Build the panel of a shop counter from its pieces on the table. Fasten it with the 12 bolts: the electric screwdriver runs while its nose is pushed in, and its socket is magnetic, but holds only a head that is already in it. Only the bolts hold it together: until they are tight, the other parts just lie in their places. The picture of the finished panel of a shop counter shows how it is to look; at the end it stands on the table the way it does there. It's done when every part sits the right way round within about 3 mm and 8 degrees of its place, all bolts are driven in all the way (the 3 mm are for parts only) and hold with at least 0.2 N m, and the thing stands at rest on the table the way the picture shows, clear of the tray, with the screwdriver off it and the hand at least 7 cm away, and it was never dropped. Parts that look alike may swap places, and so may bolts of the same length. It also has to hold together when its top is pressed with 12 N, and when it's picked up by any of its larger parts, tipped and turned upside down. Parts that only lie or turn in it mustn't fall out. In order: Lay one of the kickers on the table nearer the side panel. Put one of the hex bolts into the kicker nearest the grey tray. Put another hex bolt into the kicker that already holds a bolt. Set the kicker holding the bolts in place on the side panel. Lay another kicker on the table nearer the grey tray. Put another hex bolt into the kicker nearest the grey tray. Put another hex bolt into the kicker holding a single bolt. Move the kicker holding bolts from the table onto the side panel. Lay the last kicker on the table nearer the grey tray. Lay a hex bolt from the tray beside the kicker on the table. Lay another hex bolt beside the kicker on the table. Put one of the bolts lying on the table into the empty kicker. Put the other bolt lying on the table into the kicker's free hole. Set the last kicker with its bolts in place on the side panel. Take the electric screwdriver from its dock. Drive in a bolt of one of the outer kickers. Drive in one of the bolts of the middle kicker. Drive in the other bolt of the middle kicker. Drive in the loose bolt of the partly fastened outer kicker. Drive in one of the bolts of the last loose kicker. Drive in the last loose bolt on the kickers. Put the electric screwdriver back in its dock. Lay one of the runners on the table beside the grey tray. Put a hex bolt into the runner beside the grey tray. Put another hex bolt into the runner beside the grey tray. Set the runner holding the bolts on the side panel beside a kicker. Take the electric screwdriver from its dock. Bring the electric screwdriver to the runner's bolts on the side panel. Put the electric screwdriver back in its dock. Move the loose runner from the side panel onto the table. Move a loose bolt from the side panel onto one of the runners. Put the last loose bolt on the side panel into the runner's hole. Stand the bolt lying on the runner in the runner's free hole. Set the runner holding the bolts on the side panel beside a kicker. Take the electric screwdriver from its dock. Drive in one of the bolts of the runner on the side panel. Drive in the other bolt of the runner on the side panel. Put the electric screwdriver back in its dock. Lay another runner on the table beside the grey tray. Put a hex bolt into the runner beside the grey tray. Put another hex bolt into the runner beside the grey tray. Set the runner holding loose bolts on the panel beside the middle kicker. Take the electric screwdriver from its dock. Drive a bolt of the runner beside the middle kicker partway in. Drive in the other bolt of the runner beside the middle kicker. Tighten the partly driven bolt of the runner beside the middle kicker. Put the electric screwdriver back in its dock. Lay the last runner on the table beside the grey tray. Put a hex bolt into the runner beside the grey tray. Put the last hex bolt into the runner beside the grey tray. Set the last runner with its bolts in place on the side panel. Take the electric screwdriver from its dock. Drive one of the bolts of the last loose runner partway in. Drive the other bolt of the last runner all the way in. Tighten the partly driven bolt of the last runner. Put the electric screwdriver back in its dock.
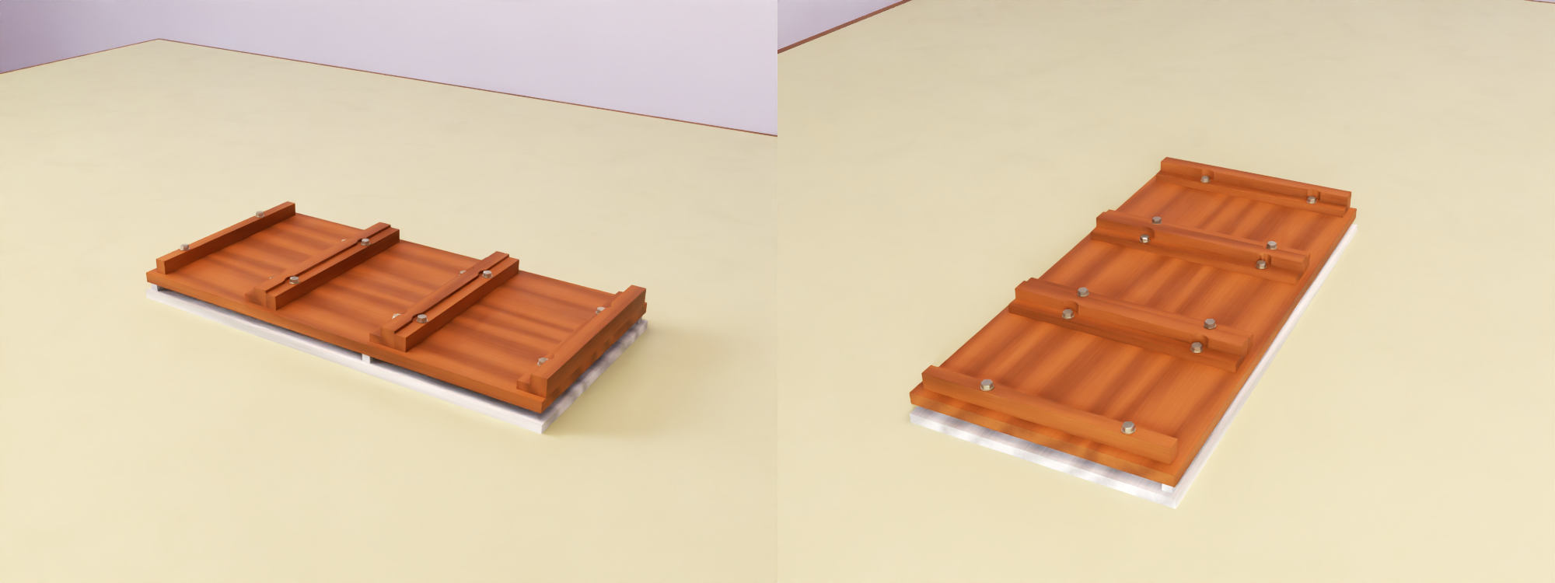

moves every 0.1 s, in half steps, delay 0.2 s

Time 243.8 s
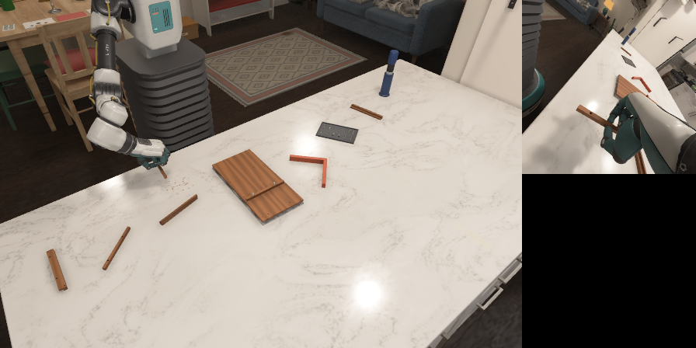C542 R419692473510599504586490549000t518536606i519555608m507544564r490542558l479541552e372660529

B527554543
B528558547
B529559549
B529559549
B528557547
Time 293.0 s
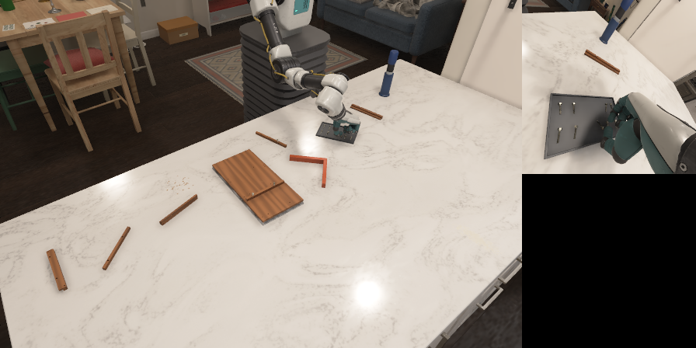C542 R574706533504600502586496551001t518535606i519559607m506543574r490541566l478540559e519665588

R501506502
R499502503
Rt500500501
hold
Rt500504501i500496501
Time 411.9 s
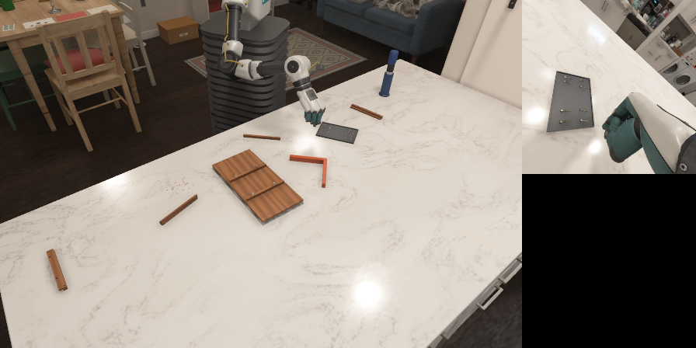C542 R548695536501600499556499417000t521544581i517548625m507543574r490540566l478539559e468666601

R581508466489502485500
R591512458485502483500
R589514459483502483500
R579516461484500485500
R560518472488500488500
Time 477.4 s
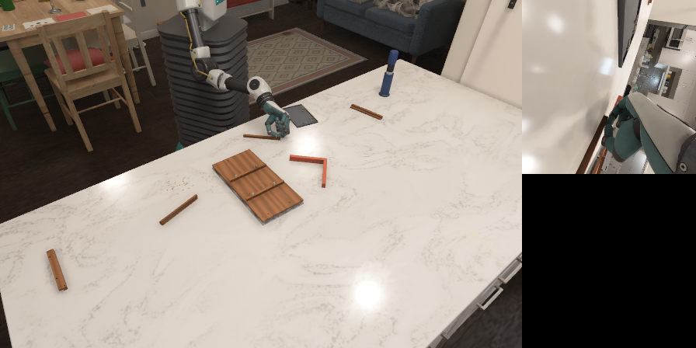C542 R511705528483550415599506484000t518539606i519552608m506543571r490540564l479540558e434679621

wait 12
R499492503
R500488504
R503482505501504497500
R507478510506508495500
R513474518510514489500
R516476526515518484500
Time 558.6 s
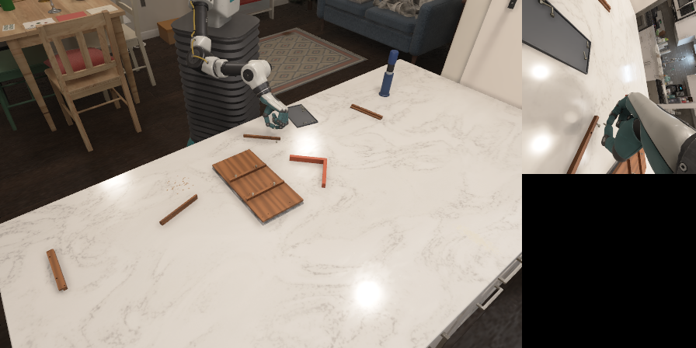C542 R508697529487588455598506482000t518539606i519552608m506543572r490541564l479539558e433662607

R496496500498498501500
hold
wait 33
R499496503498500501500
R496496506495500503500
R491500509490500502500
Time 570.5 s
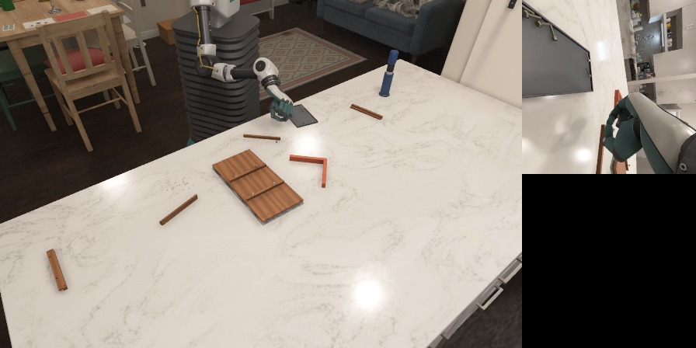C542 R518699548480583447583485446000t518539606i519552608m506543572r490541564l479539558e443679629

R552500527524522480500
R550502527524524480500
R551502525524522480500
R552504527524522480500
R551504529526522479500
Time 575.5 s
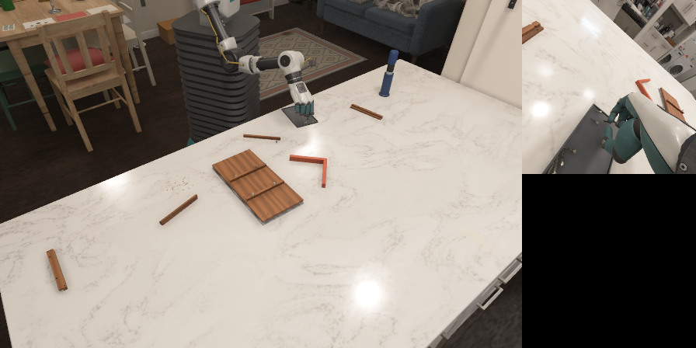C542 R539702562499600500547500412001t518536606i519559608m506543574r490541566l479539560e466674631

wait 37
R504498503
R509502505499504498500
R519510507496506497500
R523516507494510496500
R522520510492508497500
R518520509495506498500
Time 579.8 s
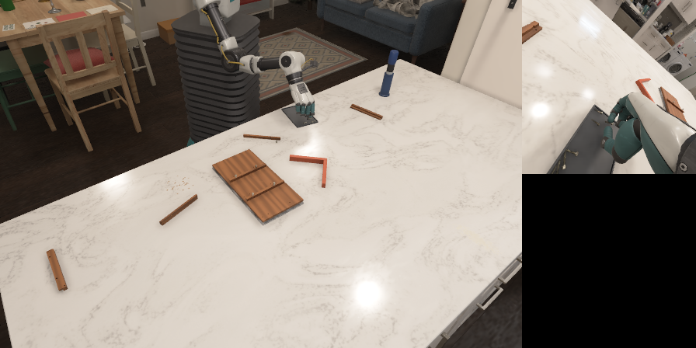C542 R542704562500600499545499411000t518536606i519559608m506543574r490541566l479539560e469674633

R510518507497504499500
R504512503
R498506501
hold
R497504504500500500500
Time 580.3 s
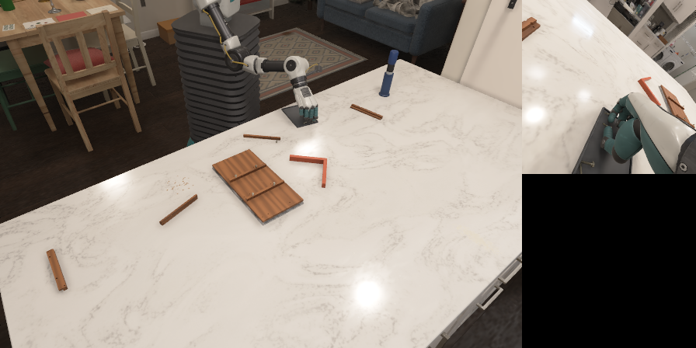C542 R545708563501600496541496409000t518536606i519558607m506543574r490541566l479539560e470674636

Rt500504500i500497501
hold
Ri500496501
Rt500503500i500496501
Rt500503500i501496500
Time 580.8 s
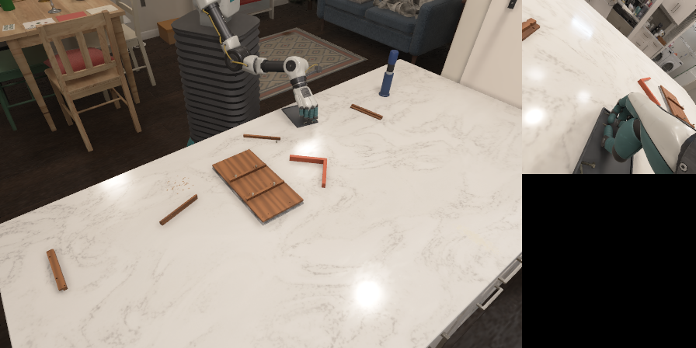C542 R545708563502600495541495409000t518539606i519556607m506543574r490541566l479539560e470674636

Rt500504500
Rt500501498i500498499m500500499l500500499
Rt501502497i500498498m500500497r500500497l500500497
hold
Rt500503499i500497499m500500497r500500497
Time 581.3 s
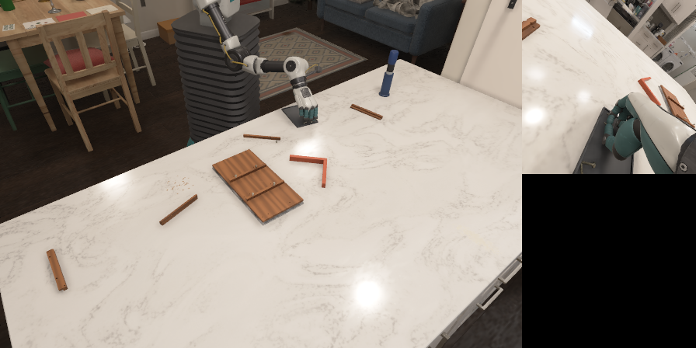C542 R545709563502600495541495409000t517540606i519553608m506543574r490541566l479539559e470674636

Rm500500497r500500497l500500498
Rm500500497l500501498
Rm500500497r500501497l500501498
Rm500500497l500501498
Rm500501498
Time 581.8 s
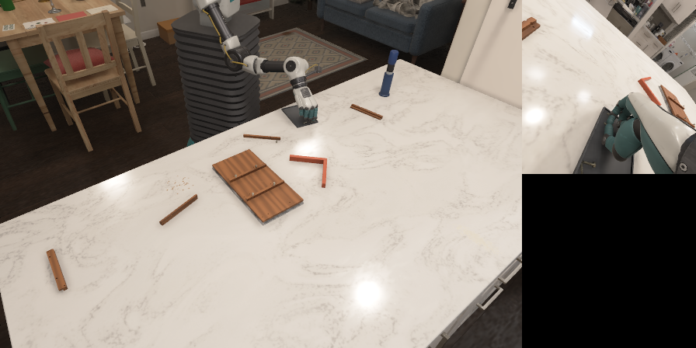C542 R545709563502600496541495409000t518540606i519553608m507544569r490541561l479540555e470674636

hold
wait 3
R498500501
R498498501t500502499i500498499m500500501l501500501
R498492501i500499499m500499502r500500501
R496486502t500501499r500500502l500499502
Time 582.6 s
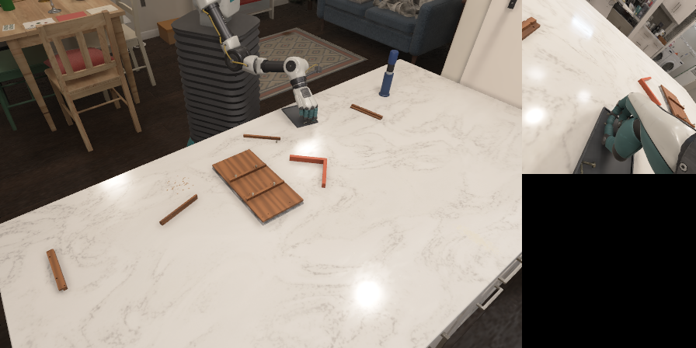C542 R545709563502600496541495409000t518540606i519553608m507544566r490541559l479541554e470674636

R496478500498498501500m500500502l500499502
R490472493497492504500m500500502r500500502
R482470486496486506500t500501500i500499500m500500502l500500501
R473474475493478508500m500500502r500499502l500500501
R463484469492474511500l500500501
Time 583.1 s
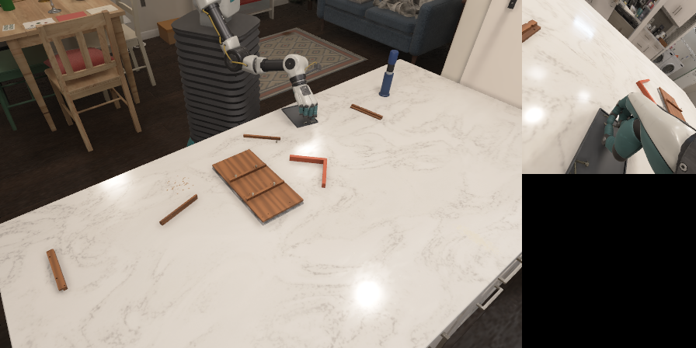C542 R543704561500600494545495411000t518540606i519553608m507543570r490541562l479540556e469674634

R454486462489468514500
R452486463489466514500m500500501
R452486463488466512500l500500501
R453488465488468512500
R453488465489468514500r500500501
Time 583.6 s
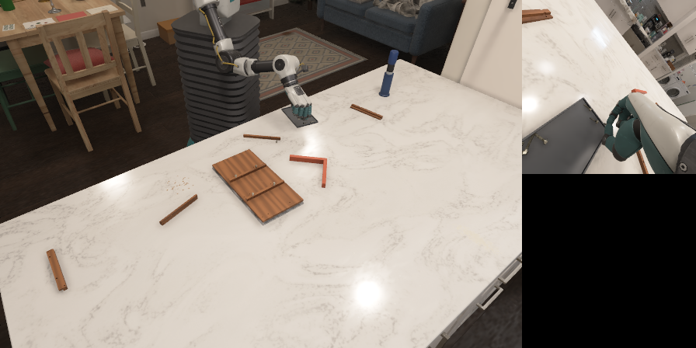C542 R531701551491598483570494428000t518540606i519553608m507543571r490540563l479540557e459673626

R454490466489466514500
R453490465489466514500
R452492463489466514500
R454490462489468514500
R454490464488466512500
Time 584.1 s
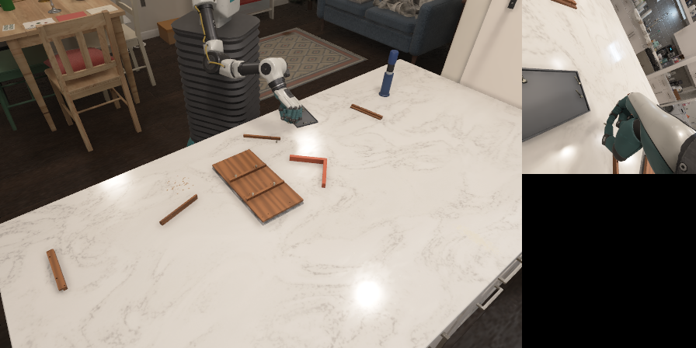C542 R521700542486595472586497449000t518540606i519553608m507543571r490540564l478540558e446670617

R455490466488466512500
R455490466489468514500
R461492469490472511500
R466494474492476511500
R474494481493482508500
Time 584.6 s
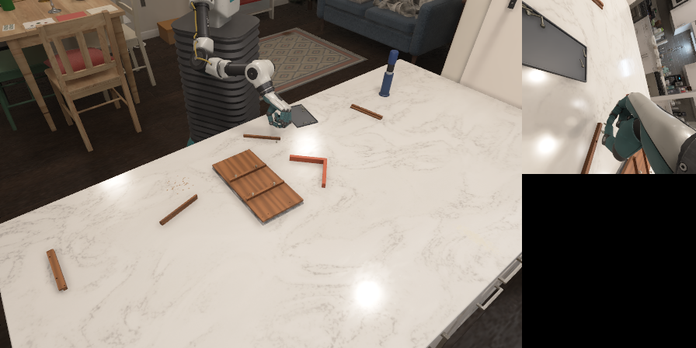C542 R510698532485590459597504474000t518540606i519553608m507543571r490540564l478540558e435664609

R483494488495488504500m499500501
R492496497
hold
hold
hold
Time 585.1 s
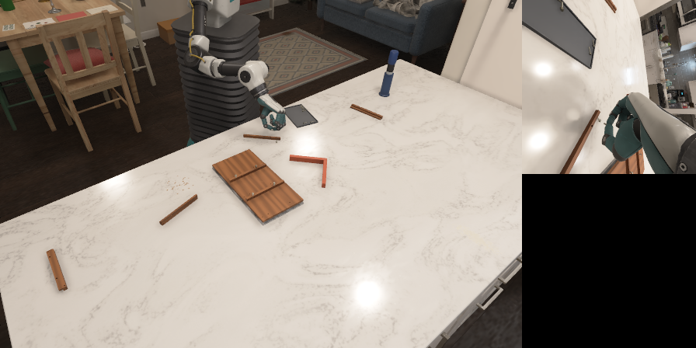C542 R507698529486588455598507483000t518540606i519553608m506543572r490540564l478540558e432662607

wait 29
R496496502496498502500
R493498503494498501500
R486500504487500501500
R477502508479500503500
R469506510471498505500
R463510511465498505500
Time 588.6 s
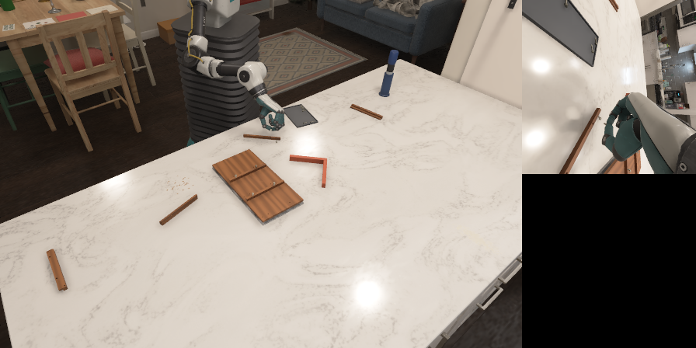C542 R504699529485584448598507483000t518540606i519553608m506543572r490540564l478540558e428663608

R459512512461498507500
R458512515460496508500
R461510516461496507500
R465508514465498505500
R470508512471498505500
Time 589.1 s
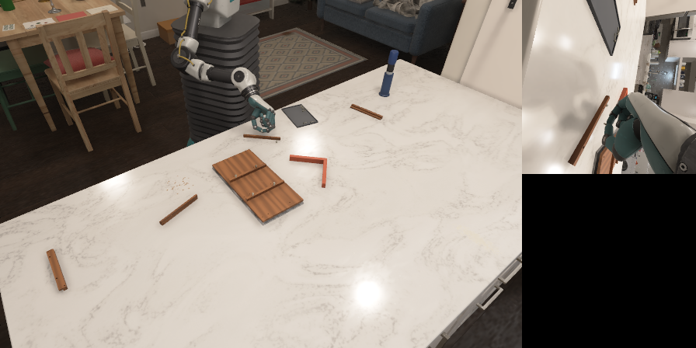C542 R495701530483563424598507484000t518540606i519553608m506543572r490540564l478540558e414666615

R479506507479498503500
R488504503487498501500
R495500503494500501500
hold
hold
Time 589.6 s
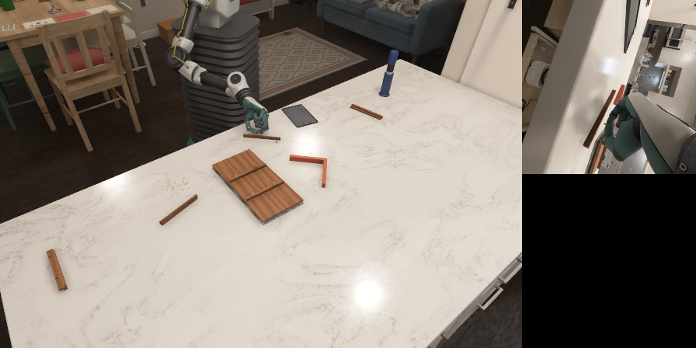C542 R490702531483550415599506484000t518540606i519553608m506543572r490540564l478540558e408667618

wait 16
R499498503
R501500502
R501504502
R501502502
R500502504
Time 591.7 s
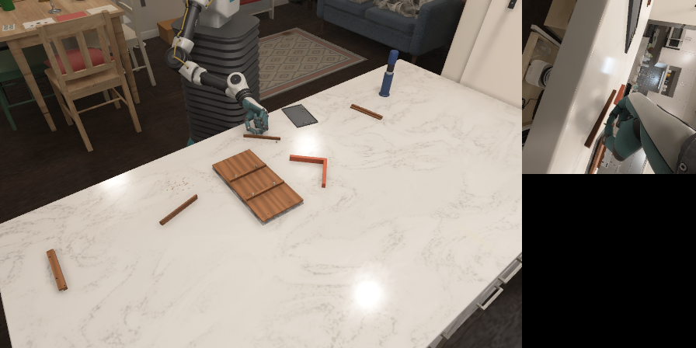C542 R490703531483550415599506484000t518540606i519553608m506543572r490540564l478540558e409668619

R499502503
hold
R499498498
R501498497
R501498497
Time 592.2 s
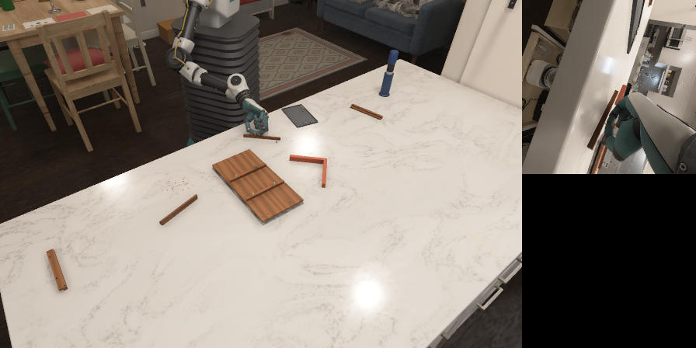C542 R490704531483550415599506484000t518540606i519553608m506543572r490540564l478540558e409668619

hold
R500498504
R501498506
R500500504
hold
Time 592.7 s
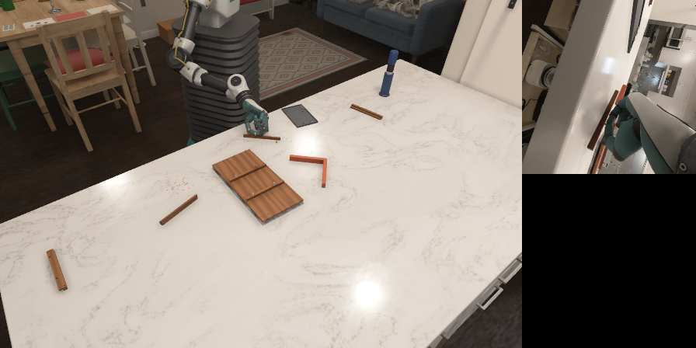C542 R491704531483550415599506484000t518540606i519553608m506543572r490540564l478540558e410669619

R500498500
hold
hold
hold
hold
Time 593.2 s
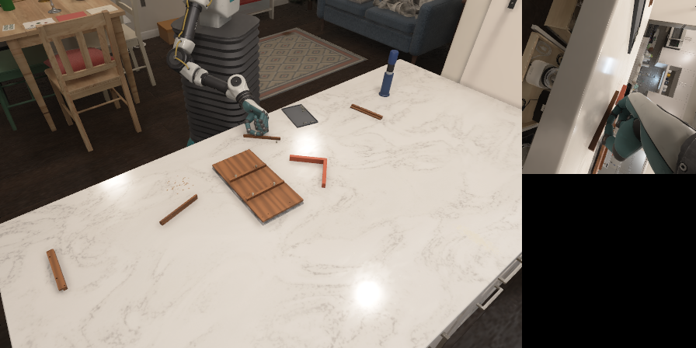C542 R491705531483550415599506484000t518540606i519553608m506543572r490540564l478540558e410669620

hold
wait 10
Rt499500500i500499500
Rt500498500i500502500
Rt500495500i499505500
Ri499506500
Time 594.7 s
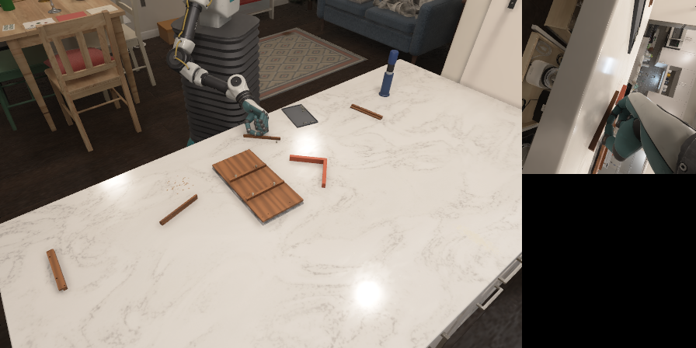C542 R491705531483550415599506484000t517539606i519554608m506543572r490540564l478540558e410669620

hold
hold
hold
R501496502i500501500
R502494504
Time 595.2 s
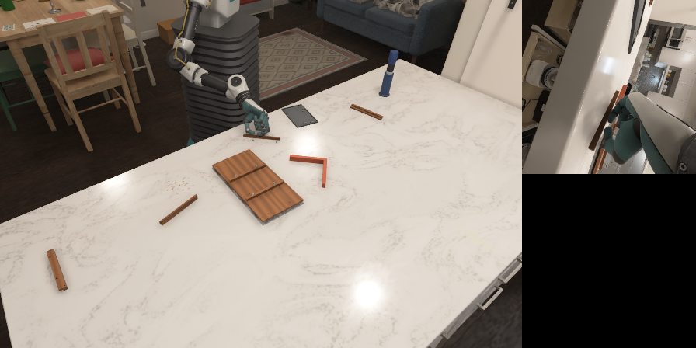C542 R491705531483550415599506484001t517535607i518559608m506543572r490540564l478540558e410669620

R502488508
R501480511i500501500
R501472513500502500500t500492500i499507499m500500501r500500501l500500501
R501468511501506497500
R500470509505512491500i499505500m500500502r500500501
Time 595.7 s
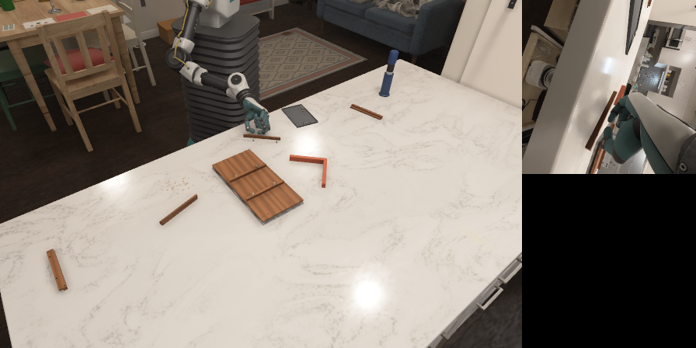C542 R491702533483550415598506484004t517533606i518561608m506543572r490540564l478540558e409668619

R501474506508518488500r500500501l500499501
R500484504510524484500
R503490505513528481500
R500496504514532478500
R501496506514532478500
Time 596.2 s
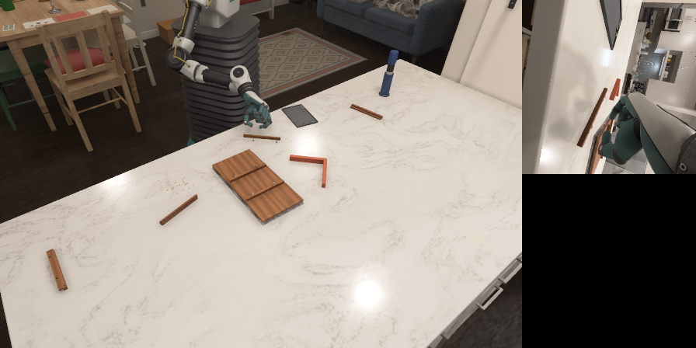C542 R490698534476558422595497468013t517527606i517566608m506543574r490540566l478539560e410668618

R498498505512532479500
R498498505512532479500
R498498505514534478500
R498496505514532478500
R498496505515532480500
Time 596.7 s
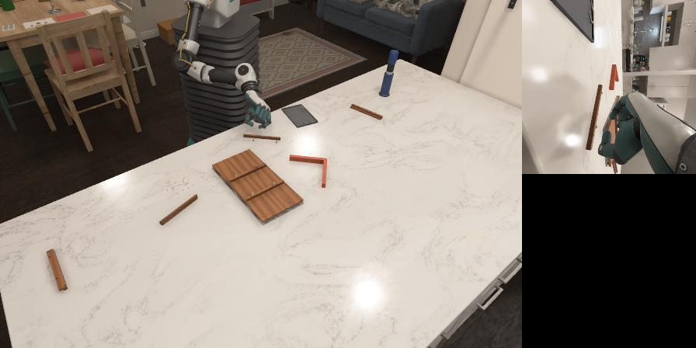C542 R490699536468573440578485440013t517527606i517566608m506543574r490540566l478539560e417671620

R495498504513532481500
R497496504512532479500
R497496504512532479500
R497496504514532478500
R495498504514532478500
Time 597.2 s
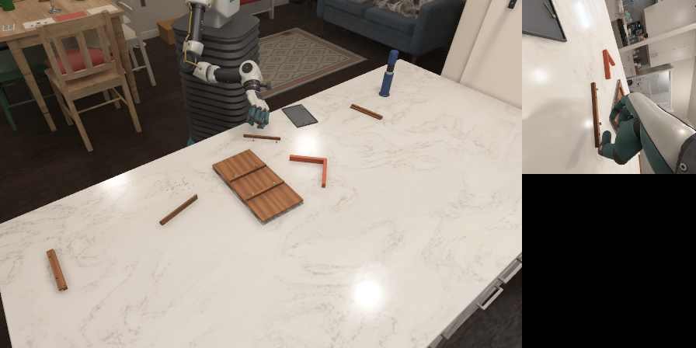C542 R489699537468584456559481421013t517527606i517566608m506543574r490540566l478539560e422672619

R495498503514532478500
R495496503515532480500
R495496504515532480500
R496496506512532479500
R494498505512534479500
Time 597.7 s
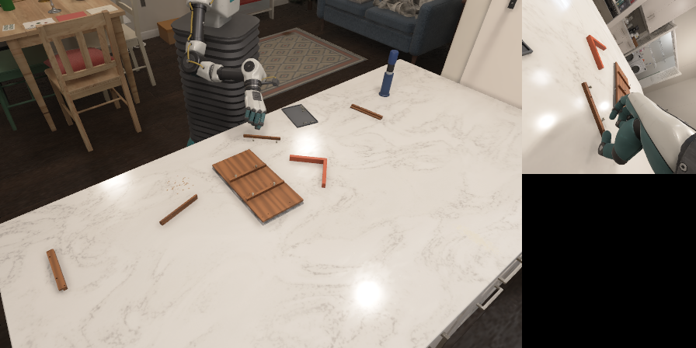C542 R489700538475594476531484406013t517527606i517566608m506543574r490540566l478539560e426671617

R494498505514532478500
R494498505514532478500
R494498505514532478500
R494500505513532481500
R494498505512528483500
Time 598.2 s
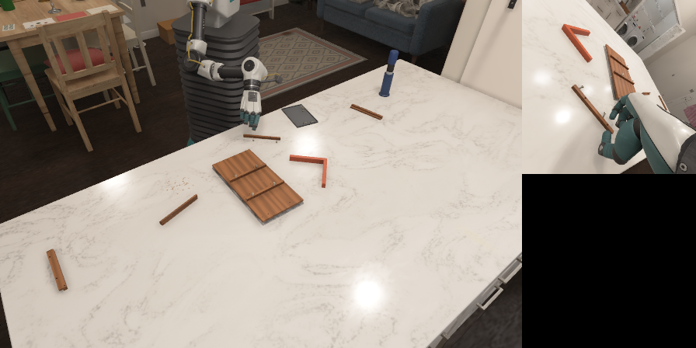C542 R488701539489599492502492400013t517527606i517566608m506543574r490540566l478539560e427669615

R495498504509520487500
R497496504507514490500
R499498503504508494500
hold
R499496503
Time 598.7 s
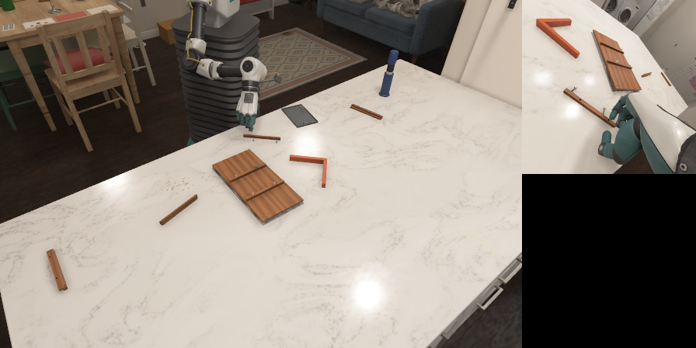C542 R488702540499600501484500401013t517527606i517566608m506543574r490540566l478539560e427667613

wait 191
R501496502t500505500i501495500
R504494505500496500500
R510494507500490500500i500495500
R517494508500480500500t500502500i500496500
R526494508499472498500
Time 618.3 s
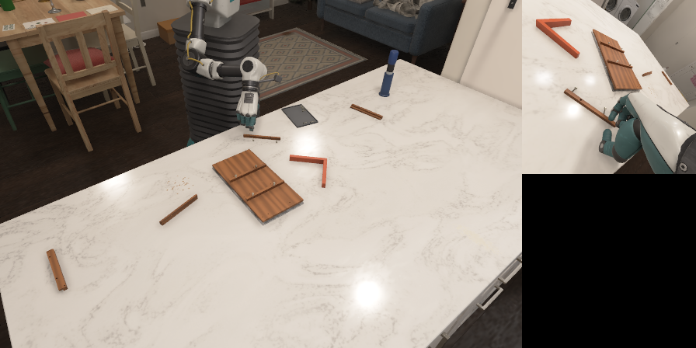C542 R489702541499600501487501401006t517532607i518562608m506543574r490540566l478539560e427667613

R535492513499464498500t500502500
R538492515500460500500t500503500
R539492517500458500500t501501498i501496498
R540492515500458500500t501505497i502492496m500500497r500500497l501501498
R539492513499460498500t501508495i502490494l501501497
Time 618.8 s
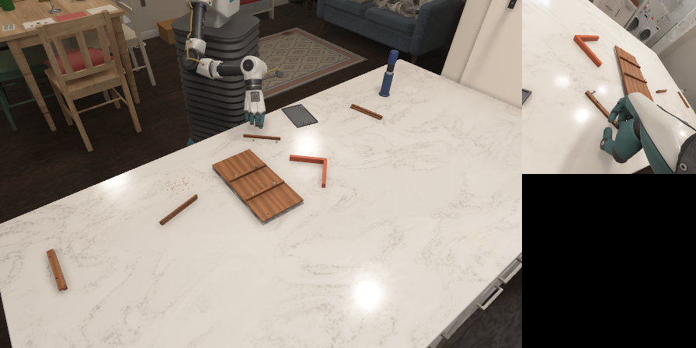C542 R497701543499600501517501401001t518535606i518559608m506543574r490540566l478539560e426667613

R541494512499458498500t499498501i499503501m500500499r500500499l501500500
R542494514499458498500t499497503m500500502r500500502l500500502
R542494514500458500500t499496503l500500502
R542494514500460500500m500500502l500500501
R541494512500458500500
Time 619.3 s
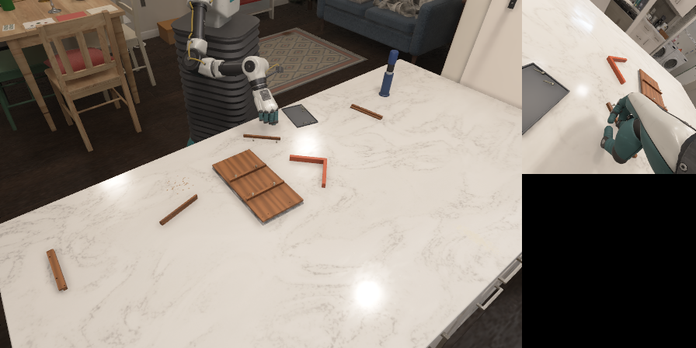C542 R507700546499600500550500414000t517535606i518558607m506543573r490540565l479539559e429667613

R538494511499458498500r500500501
R537492509499460498500
R537494509500460500500
R538492511500458500500
R539492513502458499500
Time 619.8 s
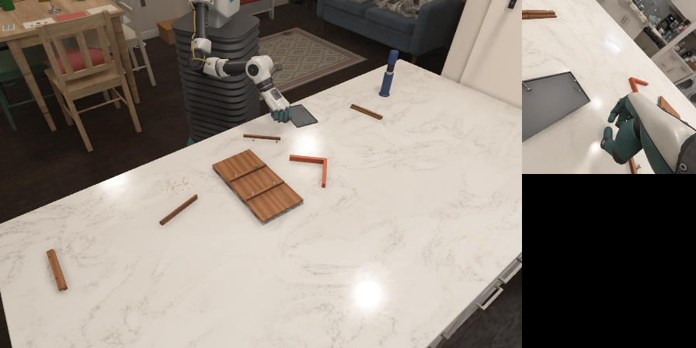C542 R517700548499600500577501436001t517535606i518559607m506543574r490540566l479539560e436667612

R539492513502458499500
R540492515500458500500
R538492515499460498500
R535494514499464498500
R527494512499470498500
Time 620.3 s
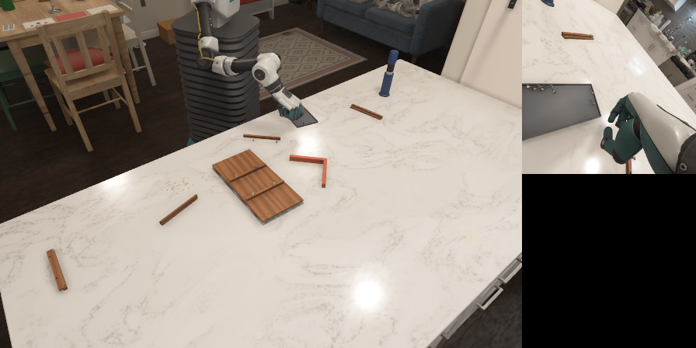C542 R527699551499600500595501467001t517535606i518559607m506543574r490540566l479539560e446664610

R519494509500478500500
R512494508500486500500
hold
hold
hold
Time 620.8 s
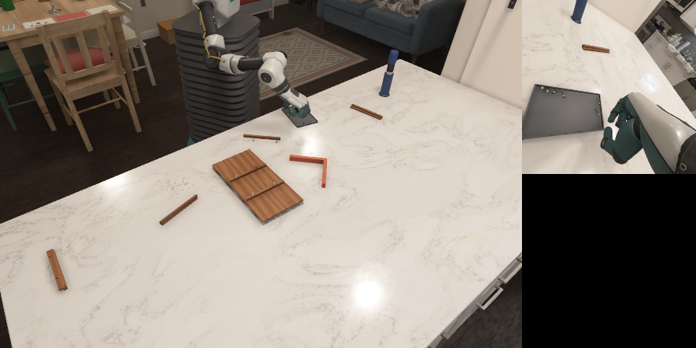C542 R531699552499600500599501484001t517535606i518559607m506543574r490540566l479539560e452662610

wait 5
B502498497
B509490485
B518477468
B526467454
R500504491 B529463449
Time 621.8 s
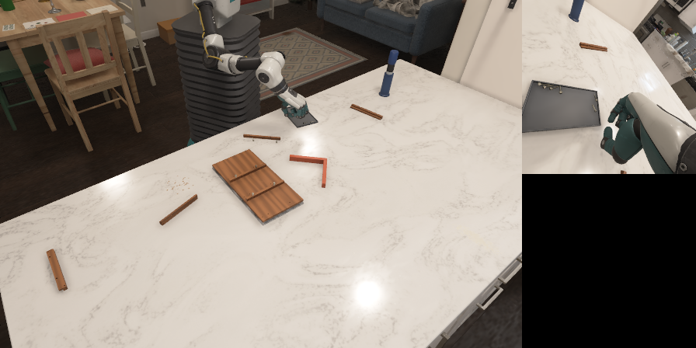C542 R526697545499600499598500480001t517535606i518559607m506543574r490540566l479539560e449662604

B526467454
B518478469
hold
hold
hold
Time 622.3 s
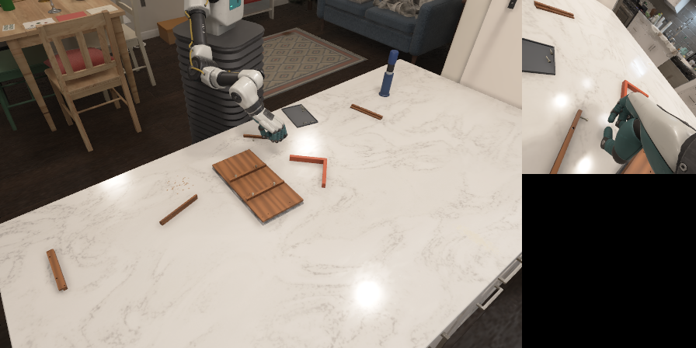C542 R506699516500600501594501467001t517535606i518559607m506543574r490540566l479539560e437662588

hold
hold
hold
hold
hold
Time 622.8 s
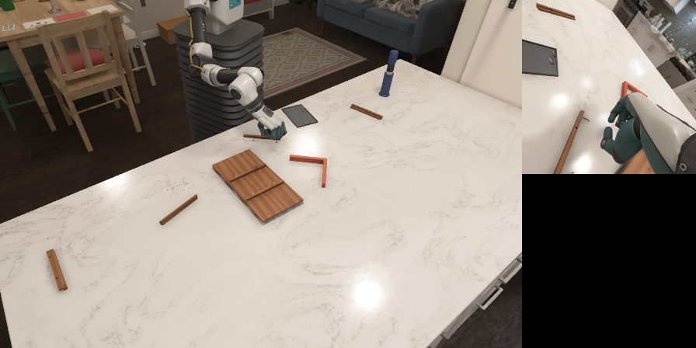C542 R507699517499600500594501467001t517535606i518559607m506543574r490540566l479539560e439662588

hold
hold
hold
hold
hold
hold
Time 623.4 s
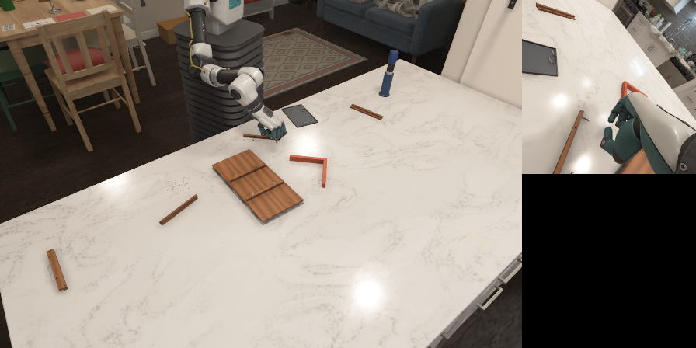C542 R507699518499600500594501467001t517535606i518559607m506543574r490540566l479539560e438662588

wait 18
R500496504
R502500508499498498500
R506508513499494498500
R509516520498488496500
R513522527498484496500
R514526531498482496500
R516526530499482494500
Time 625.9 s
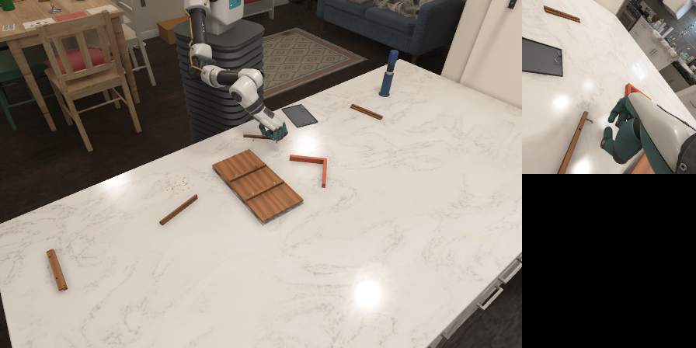C542 R508702521501600499596499474001t517535606i518559607m506543574r490540566l479539560e438664590

R514526525499486494500
R508522516498490496500
R502518508
R502512504
R501506502
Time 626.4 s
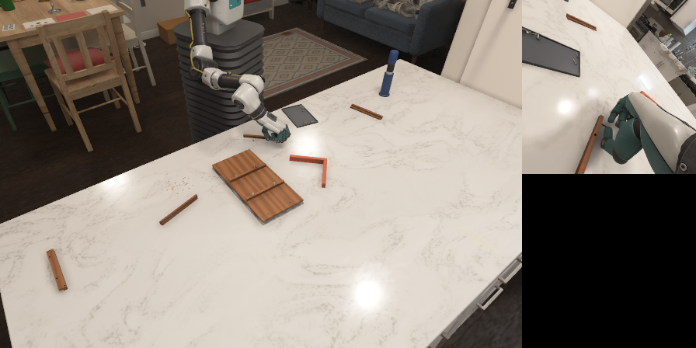C542 R511709525505600498599495484001t517535606i518559607m506543574r490540566l479539560e438666592

R500502500
hold
hold
Rt500500501i500499501
R499498503t500504501i501496501
